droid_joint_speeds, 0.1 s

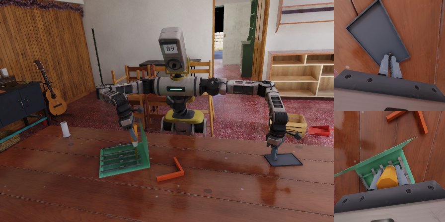R joints 96 39 -88 89 -73 88 121, 475 -136 908, -8 25 -97, 95 32 1, 33. L joints 41 90 -53 89 -90 78 59, 351 544 785, 0 -1 -100, 86 -50 1, 7. Torso joints 302. Base. Camera 1347 304 1417, -89 -27 -37, -26 96 -6

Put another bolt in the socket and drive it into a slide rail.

[0.00, 0.00, 0.00, 0.00, 0.00, 0.00, 0.00, 0.79, 0.00, 0.00, 0.00, 0.00, 0.00, 0.00, 0.00, 0.92, 0.000, 0.000, 0.000, 0.00]
